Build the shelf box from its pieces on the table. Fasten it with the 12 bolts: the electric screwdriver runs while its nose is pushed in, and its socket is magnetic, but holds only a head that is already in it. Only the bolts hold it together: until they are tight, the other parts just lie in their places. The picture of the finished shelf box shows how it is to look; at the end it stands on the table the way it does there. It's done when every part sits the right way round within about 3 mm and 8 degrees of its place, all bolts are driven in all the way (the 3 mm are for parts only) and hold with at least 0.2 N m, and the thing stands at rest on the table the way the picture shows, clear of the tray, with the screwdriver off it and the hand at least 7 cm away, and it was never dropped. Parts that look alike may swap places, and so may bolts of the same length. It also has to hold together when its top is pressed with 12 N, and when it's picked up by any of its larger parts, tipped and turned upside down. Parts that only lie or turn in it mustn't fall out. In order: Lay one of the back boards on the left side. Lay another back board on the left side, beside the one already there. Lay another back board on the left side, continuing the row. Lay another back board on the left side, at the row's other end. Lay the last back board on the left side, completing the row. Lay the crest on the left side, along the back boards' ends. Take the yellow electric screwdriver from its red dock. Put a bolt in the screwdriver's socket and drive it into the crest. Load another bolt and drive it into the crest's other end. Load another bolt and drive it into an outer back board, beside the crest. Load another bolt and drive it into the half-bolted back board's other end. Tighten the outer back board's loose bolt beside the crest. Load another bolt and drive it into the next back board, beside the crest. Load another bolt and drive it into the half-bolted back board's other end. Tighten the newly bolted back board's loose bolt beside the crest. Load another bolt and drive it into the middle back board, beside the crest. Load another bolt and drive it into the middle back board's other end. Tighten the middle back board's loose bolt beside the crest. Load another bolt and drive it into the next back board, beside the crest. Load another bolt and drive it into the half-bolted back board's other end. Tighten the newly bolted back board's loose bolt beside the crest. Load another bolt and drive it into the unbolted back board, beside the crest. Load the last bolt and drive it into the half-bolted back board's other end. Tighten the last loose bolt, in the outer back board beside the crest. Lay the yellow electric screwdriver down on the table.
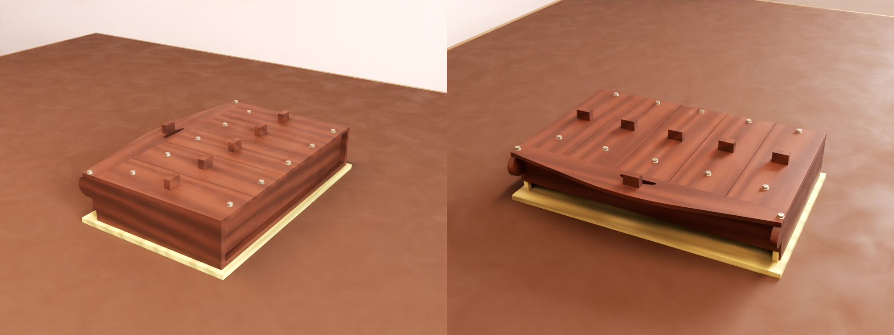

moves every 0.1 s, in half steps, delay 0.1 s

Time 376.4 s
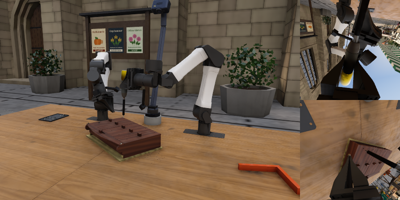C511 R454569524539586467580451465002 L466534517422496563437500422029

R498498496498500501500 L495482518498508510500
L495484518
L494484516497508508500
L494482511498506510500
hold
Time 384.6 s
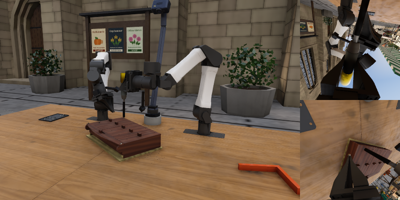C511 R454568524538586467580451465002 L465537518424498565435503424029

L492478497498498510500
L491476495498496510500
L490476493
L491476495
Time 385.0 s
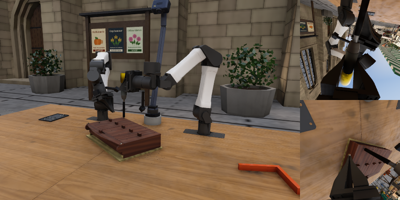C511 R454568524538586467580451465002 L465537517423498564436503423029

hold
hold
hold
hold
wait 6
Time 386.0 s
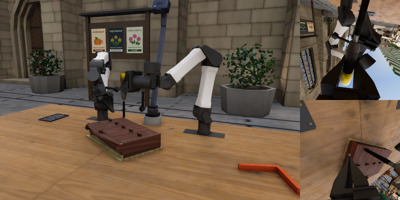C511 R454568524538586467580451465002 L465537517423498564436503423029

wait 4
L492480497498500510500
L491482500
hold
L491486500497500508500
L493488499499500507500
L493494499499500503500
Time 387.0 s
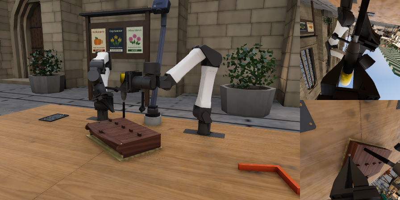C511 R454568524538586467580451465002 L465538517423499564436503423029

L496506500501500497500
L494510496501498497500
L489508490498494501500
L485504485497492503500
L485504485497490503500
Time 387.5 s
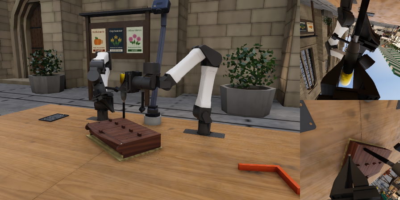C511 R454568524538586467580451465002 L464538517423499564436503423029

L485504485
L485502487
hold
hold
hold
hold
L485502487
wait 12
L488504488498492501500
L492510492499496498500
L499528498502498490500
L509564500508498473500
L517598504512498458500
